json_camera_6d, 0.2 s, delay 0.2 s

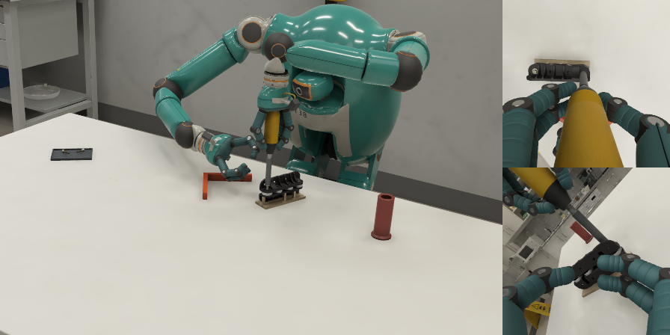R 2 -10 1821, 76 34 -56, -54 81 -24, 22, tips 0 -20 129, 12 19 131, -12 19 130. L 46 -59 1723, -8 93 35, -80 15 -58, 22, tips 0 20 145, 12 -18 146, -12 -19 146. Base. Camera 772, 5 -92 -38
{"right": {"position": [0.002, -0.010, 1.821], "rotation": [-0.369, -0.479, -0.796, -0.535, 0.810, -0.239], "gripper": 0.022, "thumb": [0.000, -0.020, 0.129], "index": [0.012, 0.019, 0.131], "middle": [-0.012, 0.019, 0.130]}, "left": {"position": [0.046, -0.059, 1.723], "rotation": [0.590, 0.326, -0.739, -0.804, 0.152, -0.575], "gripper": 0.022, "thumb": [0.000, 0.020, 0.145], "index": [0.012, -0.018, 0.146], "middle": [-0.012, -0.019, 0.146]}, "base": [0.000, 0.000, 0.000]}

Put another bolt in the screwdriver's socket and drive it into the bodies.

{"right": {"position": [0.002, -0.011, 1.821], "rotation": [-0.368, -0.480, -0.796, -0.536, 0.809, -0.241], "gripper": 0.022, "thumb": [0.000, -0.020, 0.129], "index": [0.012, 0.019, 0.131], "middle": [-0.012, 0.019, 0.130]}, "left": {"position": [0.047, -0.055, 1.725], "rotation": [0.590, 0.326, -0.739, -0.804, 0.151, -0.575], "gripper": 0.007, "thumb": [0.000, 0.002, 0.138], "index": [0.012, -0.006, 0.142], "middle": [-0.012, -0.004, 0.140]}, "base": [0.000, 0.000, 0.000]}
